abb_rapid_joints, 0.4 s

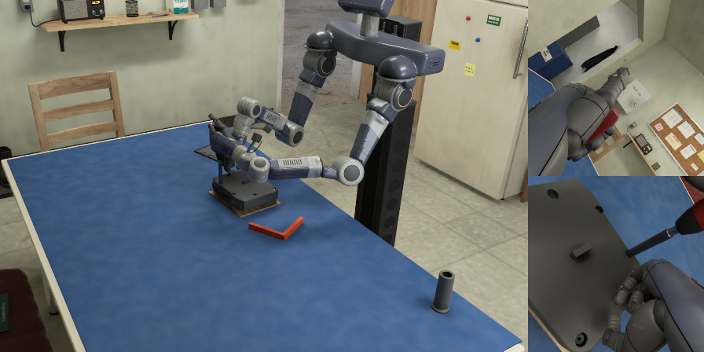R joints -3 29 -14 94 6 -93 -7, 514 -97 826, -12 -13 -98, 91 39 -16, 4, tips 18 33 106, 18 61 108, 7 43 74, -10 40 66, -21 39 60. L joints 3 41 -27 54 130 -57 -12, 574 -92 1025, -37 -89 26, -93 32 -20, 0, tips 68 -94 79, 22 -47 90, 5 -36 80, -11 -31 67, -28 -39 73. Torso joints 530. Base. Camera 1361 1496 1728, -46 -76 -45, -86 51 2
T_ROB_R: MoveAbsJ [-2.8,28.5,-13.6,93.7,6.2,-93.1,-6.5], vmax, fine, tool0;
T_ROB_R: g_MoveTo 3.8;
T_ROB_R: Set_thumb [17.6,33.2,106.4];
T_ROB_R: Set_index [18.2,60.5,107.8];
T_ROB_R: Set_middle [6.5,43.4,74.5];
T_ROB_R: Set_ring [-9.8,40.2,66.2];
T_ROB_R: Set_little [-21.1,39.2,59.6];
T_ROB_L: MoveAbsJ [2.7,40.7,-27.0,53.7,129.7,-56.6,-11.7], vmax, fine, tool0;
T_ROB_L: g_MoveTo 0.0;
T_ROB_L: Set_thumb [68.4,-94.0,78.8];
T_ROB_L: Set_index [21.5,-47.2,90.1];
T_ROB_L: Set_middle [5.2,-36.5,80.3];
T_ROB_L: Set_ring [-10.6,-31.0,67.3];
T_ROB_L: Set_little [-27.5,-39.3,72.9];
Set_torso [530.1];
Set_base [0.0,0.0,0.0];

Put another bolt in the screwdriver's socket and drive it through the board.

T_ROB_R: MoveAbsJ [-2.8,28.7,-13.6,93.5,6.2,-93.2,-6.5], vmax, fine, tool0;
T_ROB_R: g_MoveTo 4.0;
T_ROB_R: Set_thumb [17.4,33.5,106.3];
T_ROB_R: Set_index [18.0,60.2,108.0];
T_ROB_R: Set_middle [6.5,43.4,74.6];
T_ROB_R: Set_ring [-9.8,40.2,66.4];
T_ROB_R: Set_little [-21.0,39.4,59.0];
T_ROB_L: MoveAbsJ [3.1,40.9,-28.5,52.6,131.2,-56.6,-13.0], vmax, fine, tool0;
T_ROB_L: g_MoveTo 0.2;
T_ROB_L: Set_thumb [64.8,-95.2,79.6];
T_ROB_L: Set_index [21.5,-45.7,86.1];
T_ROB_L: Set_middle [5.2,-37.0,73.7];
T_ROB_L: Set_ring [-10.9,-32.6,63.0];
T_ROB_L: Set_little [-27.5,-39.4,70.4];
Set_torso [529.1];
Set_base [-0.2,0.2,0.0];
